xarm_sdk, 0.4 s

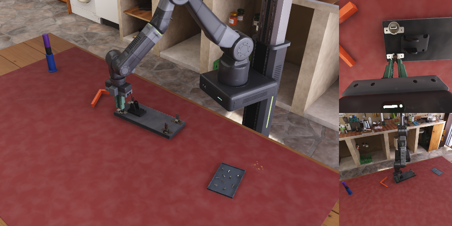R 616 -88 57, 1 0 -100, -48 88 0, 12. Base. Camera 1079 1170 971, -40 -70 -59, -87 50 0
arm.set_servo_cartesian([616.3, -87.6, 56.8, -179.8, 0.8, -151.6])
arm.set_gripper_position(93)
base.move(0.0, 0.0, 0.0)

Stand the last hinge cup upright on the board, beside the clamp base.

arm.set_servo_cartesian([616.1, -87.4, 51.9, -179.7, 0.9, -151.5])
arm.set_gripper_position(201)
base.move(-0.1, 0.2, 0.0)
